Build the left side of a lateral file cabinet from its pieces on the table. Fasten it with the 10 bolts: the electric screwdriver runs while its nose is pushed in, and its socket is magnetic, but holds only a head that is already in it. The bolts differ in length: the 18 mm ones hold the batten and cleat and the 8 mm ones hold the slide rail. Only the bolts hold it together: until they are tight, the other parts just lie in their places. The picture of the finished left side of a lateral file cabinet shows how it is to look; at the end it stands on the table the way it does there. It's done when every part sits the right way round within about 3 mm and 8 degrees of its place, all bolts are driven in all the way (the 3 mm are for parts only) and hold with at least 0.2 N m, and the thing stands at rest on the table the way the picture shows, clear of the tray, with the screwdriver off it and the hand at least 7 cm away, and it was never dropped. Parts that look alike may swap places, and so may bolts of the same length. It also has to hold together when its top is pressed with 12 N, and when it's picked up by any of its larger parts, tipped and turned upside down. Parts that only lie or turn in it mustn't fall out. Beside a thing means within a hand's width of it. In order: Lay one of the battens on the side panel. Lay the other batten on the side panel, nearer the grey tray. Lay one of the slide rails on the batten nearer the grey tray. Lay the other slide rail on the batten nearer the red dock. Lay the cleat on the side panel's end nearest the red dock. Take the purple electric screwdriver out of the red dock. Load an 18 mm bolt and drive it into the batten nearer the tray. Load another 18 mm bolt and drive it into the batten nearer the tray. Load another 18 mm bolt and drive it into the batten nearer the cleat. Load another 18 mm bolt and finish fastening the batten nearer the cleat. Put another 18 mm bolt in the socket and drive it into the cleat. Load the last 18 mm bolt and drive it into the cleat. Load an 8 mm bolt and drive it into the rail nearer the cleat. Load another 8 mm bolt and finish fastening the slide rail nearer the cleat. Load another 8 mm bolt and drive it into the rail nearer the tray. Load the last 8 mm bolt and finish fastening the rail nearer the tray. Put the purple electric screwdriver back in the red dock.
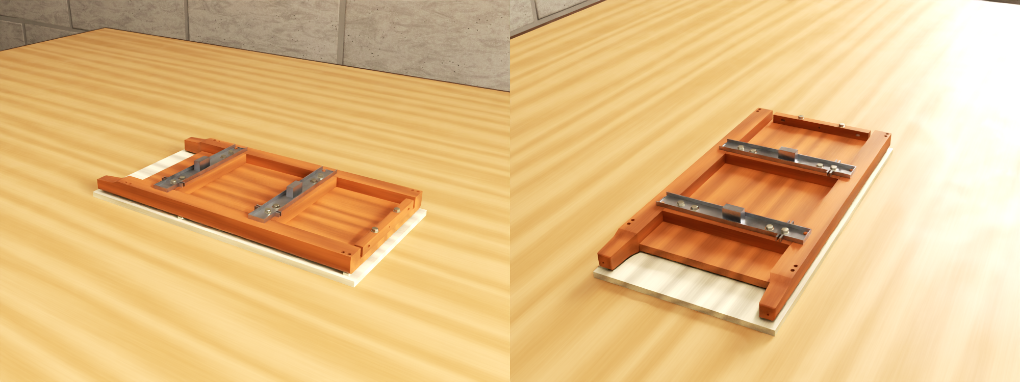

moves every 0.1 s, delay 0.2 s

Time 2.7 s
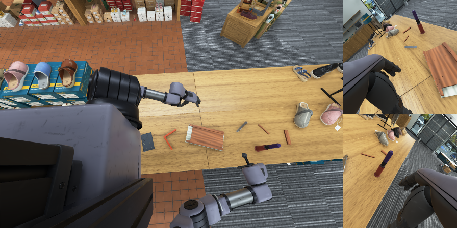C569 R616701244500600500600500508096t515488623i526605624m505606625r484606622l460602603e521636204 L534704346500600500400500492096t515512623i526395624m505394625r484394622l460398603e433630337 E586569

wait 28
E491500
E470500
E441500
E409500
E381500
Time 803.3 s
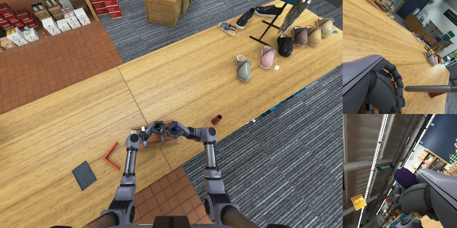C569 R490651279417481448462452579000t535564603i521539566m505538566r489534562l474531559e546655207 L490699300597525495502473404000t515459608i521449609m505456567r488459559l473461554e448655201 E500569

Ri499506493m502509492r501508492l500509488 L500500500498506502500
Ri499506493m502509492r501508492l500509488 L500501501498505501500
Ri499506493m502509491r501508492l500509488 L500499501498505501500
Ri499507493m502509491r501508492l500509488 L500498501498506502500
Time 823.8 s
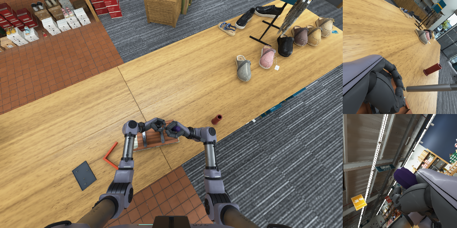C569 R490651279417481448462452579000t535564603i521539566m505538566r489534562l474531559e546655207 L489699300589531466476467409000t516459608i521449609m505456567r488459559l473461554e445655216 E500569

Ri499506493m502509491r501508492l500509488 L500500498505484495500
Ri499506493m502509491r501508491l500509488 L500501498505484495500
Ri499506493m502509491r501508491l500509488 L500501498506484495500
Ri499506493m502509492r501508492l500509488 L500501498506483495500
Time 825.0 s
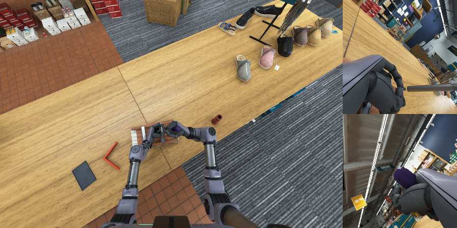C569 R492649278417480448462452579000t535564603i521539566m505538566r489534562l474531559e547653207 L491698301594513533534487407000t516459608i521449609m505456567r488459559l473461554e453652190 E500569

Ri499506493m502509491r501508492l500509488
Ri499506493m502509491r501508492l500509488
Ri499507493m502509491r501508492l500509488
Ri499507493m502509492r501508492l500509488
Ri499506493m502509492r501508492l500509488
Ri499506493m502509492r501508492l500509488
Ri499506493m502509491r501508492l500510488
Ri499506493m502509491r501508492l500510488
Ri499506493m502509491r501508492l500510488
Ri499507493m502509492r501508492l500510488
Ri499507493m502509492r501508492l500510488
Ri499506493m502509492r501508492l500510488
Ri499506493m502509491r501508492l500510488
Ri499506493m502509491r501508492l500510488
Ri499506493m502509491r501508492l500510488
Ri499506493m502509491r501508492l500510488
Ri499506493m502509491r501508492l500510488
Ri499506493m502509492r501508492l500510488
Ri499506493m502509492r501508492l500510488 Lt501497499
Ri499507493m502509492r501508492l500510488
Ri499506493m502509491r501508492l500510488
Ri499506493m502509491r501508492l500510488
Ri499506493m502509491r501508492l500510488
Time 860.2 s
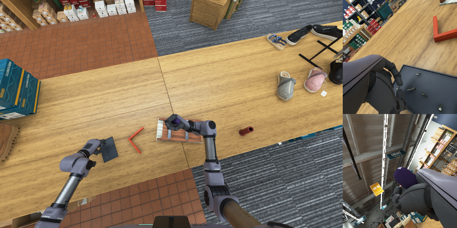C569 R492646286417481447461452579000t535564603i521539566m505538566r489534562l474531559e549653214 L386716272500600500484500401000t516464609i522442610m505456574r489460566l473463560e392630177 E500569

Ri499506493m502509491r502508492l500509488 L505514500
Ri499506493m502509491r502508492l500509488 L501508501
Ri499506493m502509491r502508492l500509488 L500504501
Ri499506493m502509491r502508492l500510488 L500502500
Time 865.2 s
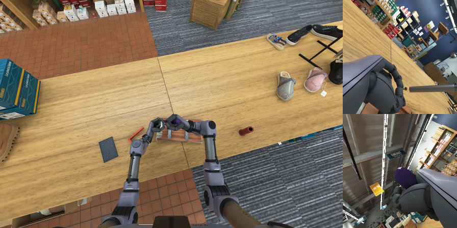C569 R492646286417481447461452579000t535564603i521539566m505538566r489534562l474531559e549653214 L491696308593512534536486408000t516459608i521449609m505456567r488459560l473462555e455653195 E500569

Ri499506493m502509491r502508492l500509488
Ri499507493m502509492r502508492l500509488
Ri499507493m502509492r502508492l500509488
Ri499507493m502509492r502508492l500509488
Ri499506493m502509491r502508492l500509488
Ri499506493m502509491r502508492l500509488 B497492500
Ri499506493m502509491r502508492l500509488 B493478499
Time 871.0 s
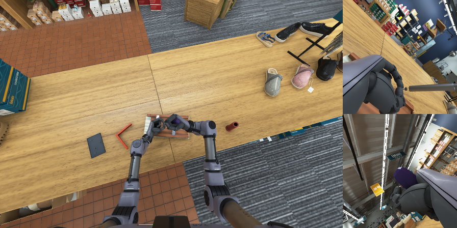C569 R489644288417481447460452578000t535564603i521539566m505538566r489534562l474531559e546651217 L488694310593513535536486408000t516459608i521449610m505456567r488459560l473462555e452651197 E500569

Ri499506493m502509491r502508492l500509488
Ri499506493m502509491r502508492l500509488
Ri499506493m502509491r502508492l500509488
Ri499506493m502509491r502508492l500509488
Ri499506493m502509491r502508492l500509488
Ri499506493m502509491r502508492l500509488
Ri499506493m502509491r502508492l500509488
Ri499506493m502509491r502508492l500509488
Ri499506493m502509491r502508492l500509488
Ri499506493m502509491r502508492l500509488
Ri499506493m502509491r502508492l500509488
Ri499506493m502509491r502508492l500509488
Ri499506493m502509491r502508492l500509488
Ri499506493m502509491r502508492l500509488
Ri499506493m502509491r502508492l500509488
Ri499506493m502509491r502508492l500509488 L501501501
Ri499506493m502509491r502508492l500509488 L503502503499500499500
Ri499506493m502509491r502508492l500509488
Ri499506493m502509491r502508492l500509487 L502498500
Ri499506493m502509491r502508491l500509487
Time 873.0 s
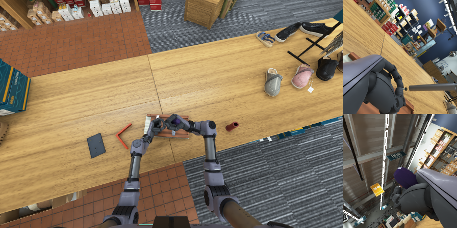C569 R491642289417481447461452579000t535564603i521539566m505538566r489534562l474531559e548649217 L491692311593512534536485408000t516459608i521449610m505456567r488459560l473462555e455649198 E500569

Ri499506493m502509491r502508491l500509488
Ri499506493m502509492r502508492l500509488
Ri499506493m502509492r502508492l500509488
Ri499506493m502509492r502508492l500509488
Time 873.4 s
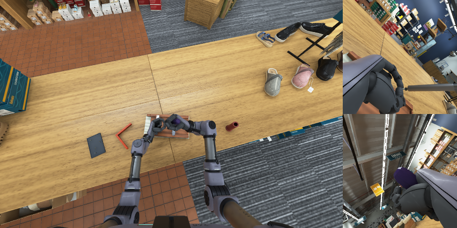C569 R491642289417481447461452579000t535564603i521539566m505538566r489534562l474531559e548649217 L491692311593512534536485408000t516459608i521449610m505456567r488459560l473462555e455649198 E500569

Ri499506493m502509491r502508492l500509488
Ri499506493m502509491r502508492l500509488
Ri499506493m502509491r502508492l500509488
Ri499506493m502509492r502508492l500509488
Ri499506493m502509492r502508492l500509488
Ri499506493m502509492r502508492l500509488
Ri499506493m502509491r502508492l500509488
Ri499506493m502509491r502508492l500509488
Ri499506493m502509491r502508492l500509488
Ri499506493m502509492r502508492l500509488
Ri499506493m502509492r502508492l500509488
Ri499506493m502509492r502508492l500509488
Ri499506493m502509491r502508492l500509488
Ri499506493m502509491r502508492l500509488
Ri499506493m502509491r502508492l500509488
Ri499506493m502509492r502508492l500509488
Ri499506493m502509492r502508492l500509488
Ri499506493m502509492r502508492l500509488
Ri499506493m502509491r502508492l500509488
Ri499506493m502509491r502508492l500509488
Ri499506493m502509491r502508492l500509488
Ri499506493m502509492r502508492l500509488
Ri499507493m502509492r502508492l500509488
Ri499507493m502509492r502508492l500509488
Ri499506493m502509491r502508492l500509488
Ri499506493m502509491r502508492l500509488 L500499500
Ri499506493m502509491r502508492l500510488 L500498500
Ri499506493m502509492r502508492l500510488 L500497500
Ri499506493m502509492r502508492l500510488 L501498500
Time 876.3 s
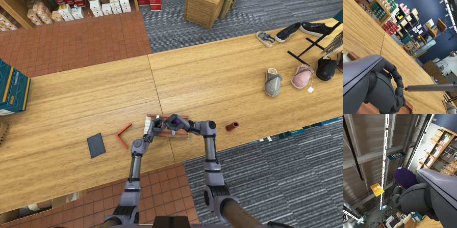C569 R489644288417481447460452578000t535564603i521539566m505538566r489534562l474531559e546651217 L489693311593512534536485408000t516459608i521449610m505456567r488459560l473462555e453651198 E500569

Ri499507493m502509492r502508492l500510488 L501498500
Ri499506493m502509491r502508492l500510488
Ri499506493m502509491r502508492l500510488
Ri499506493m502509491r502508492l500510488
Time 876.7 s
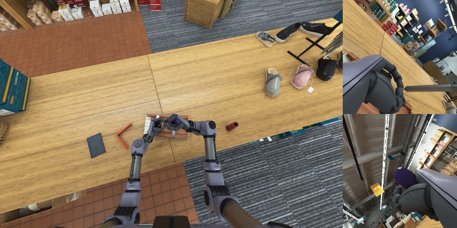C569 R489644288417481447460452578000t535564603i521539566m505538566r489534562l474531559e546651217 L489693311593512534536485408000t516459608i521449610m505456567r488459560l473462555e454651197 E500569

Ri499507493m502509492r502508492l500510488
Ri499507493m502509492r502508492l500510488
Ri499506493m502509492r502508492l500510488
Ri499506493m502509491r502508492l500510488
Ri499506493m502509491r502508492l500510488
Ri499506493m502509491r502508492l500510488
Ri499507493m502509492r502508492l500510488
Ri499507493m502509492r502508492l500510488
Ri499506493m502509492r502508492l500510488
Ri499506493m502509491r502508492l500510488
Ri499506493m502509491r502508492l500510488
Ri499507493m502509491r502508492l500510488
Ri499507493m502509492r502508492l500510488
Ri499506493m502509492r502508492l500510488
Ri499506493m502509492r502508492l500510488
Ri499506493m502509491r502508492l500510488
Ri499507493m502509491r502508492l500510488 Li500505496
Ri499507493m502509491r502508492l500510488
Ri499506493m502509492r502508492l500510488
Ri499506493m502509492r502508492l500510489
Ri499506493m502509492r502508492l500510489
Ri499506493m502509491r502508492l500510488
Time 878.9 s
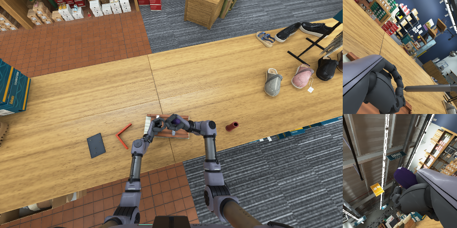C569 R489644288417481447460452578000t535564603i521539566m505538566r489534562l474531559e546651217 L489692311593512534536485408000t516459608i521449610m505456567r488459560l473462555e454651197 E500569

Ri499506493m502509491r502508492l500509488
Ri499506493m502509491r502508492l500509488
Ri499506493m502509491r502508492l500509488
Ri499506493m502509491r502508492l500509488
Ri499506493m502509491r502508492l500509488
Ri499506493m502509491r502508492l500509488
Ri499506493m502509491r502508492l500509488
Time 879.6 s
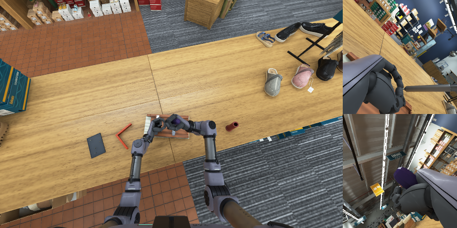C569 R489644288417481447460452578000t535564603i521539566m505538566r489534562l474531559e546651217 L489692311593512534536485408000t516459608i521449610m505456567r488459560l473462555e454651197 E500569

Ri499506493m502509491r502508492l500509488
Ri499506493m502509491r502508492l500509488
Ri499506493m502509491r502508492l500509488
Ri499506493m502509491r502508492l500509488
Ri499506493m502509491r502508492l500509488
Ri499506493m502509491r502508492l500509488
Ri499506493m502509491r502508492l500509488
Ri499506493m502509491r502508492l500509488
Ri499506493m502509491r502508492l500509488
Ri499506493m502509491r502508492l500509488
Ri499506493m502509491r502508492l500509488
Ri499507493m502509491r502508492l500509488
Ri499507493m502509492r502508492l500509488
Ri499506493m502509492r502508492l500509487
Ri499506493m502509491r502508492l500509487
Ri499506493m502509491r502508492l500509488
Ri499506493m502509491r502508492l500509488 L500501501
Ri499506493m502509491r502508492l500509488 L499501501499501500500
Ri499506493m502509491r502508492l500509488 L500499500499503501500
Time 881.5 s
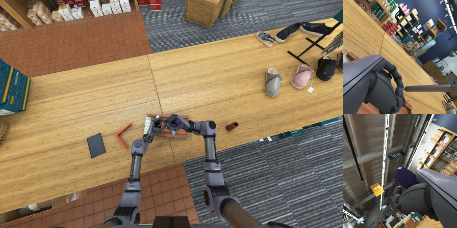C569 R489644288417481447460452578000t535564603i521539566m505538566r489534562l474531559e546651217 L489693311593512534536485408000t516459608i521449610m505456567r488459560l473462555e454651197 E500569

Ri499506493m502509492r502508492l500509488 L500498500499504502500
Ri499507493m502509492r502508492l500509488 L500500501498505502500
Ri499507493m502509492r502508492l500509488 L499501501498506502500
Ri499506493m502509491r502508492l500509488 L500500500498506501500
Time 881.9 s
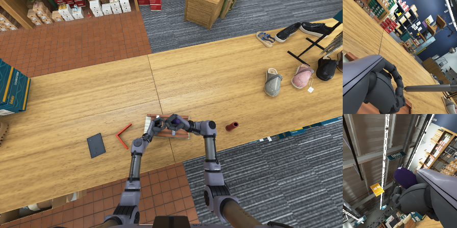C569 R489644288417481447460452578000t535564603i521539566m505538566r489534562l474531559e546651217 L489692311594514530532484407000t516459608i521449610m505456567r488459560l473462555e454651198 E500569

Ri499506493m502509491r502508492l500509488 L500499500498505501500
Ri499506493m502509491r502508492l500509488 L500500501498505502500
Ri499506493m502509491r502508492l500509488 L500500502499506502500
Ri499506493m502509491r502508492l500509488 L500499501499506502500
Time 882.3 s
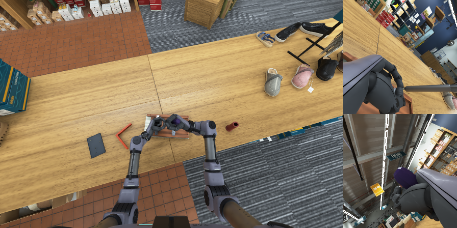C569 R489644288417481447460452578000t535564603i521539566m505538566r489534562l474531559e546651217 L489693311596517522525482405000t516459608i521449610m505456567r488459560l473462555e452651200 E500569

Ri499506493m502509492r502508492l500509488 L500499500498505502500
Ri499506493m502509492r502508492l500509488 L500500501498505501500
Ri499506493m502509492r502508492l500509488 L500500502498506501500
Ri499506493m502509491r502508492l500509488 L499499501498506502500
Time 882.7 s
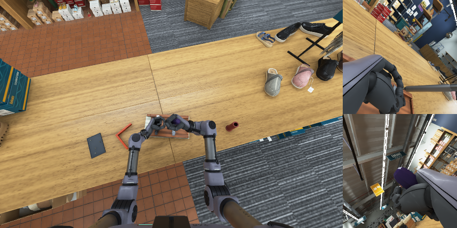C569 R489644288417481447460452578000t535564603i521539566m505538566r489534562l474531559e546651217 L489693310597520513517480404000t516459608i521449610m505456567r488459560l473462555e451652203 E500569

Ri499506493m502509491r502508492l500509488 L500498500498506502500
Ri499506493m502509491r502508492l500509488 L500500500499505502500
Ri499506493m502509491r502508492l500509488 L500501501499505502500
Ri499506493m502509491r502508492l500509488 L500500501498506501500
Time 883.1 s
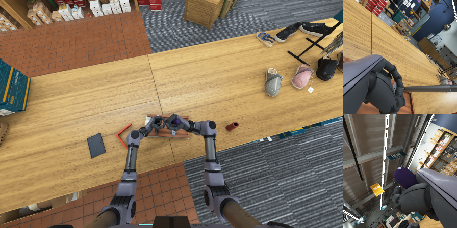C569 R489644288417481447460452578000t535564603i521539566m505538566r489534562l474531559e546651217 L489692310597522504509477403000t516459608i521449610m505456567r488459560l473462555e449652206 E500569

Ri499506493m502509492r502508492l500509488 L500498501498506501500
Ri499506493m502509492r502508492l500509488 L500500501498506502500
Ri499506493m502509492r502508492l500509488 L500501500498505502500
Ri499506493m502509491r502508492l500509488 L500499500499505502500
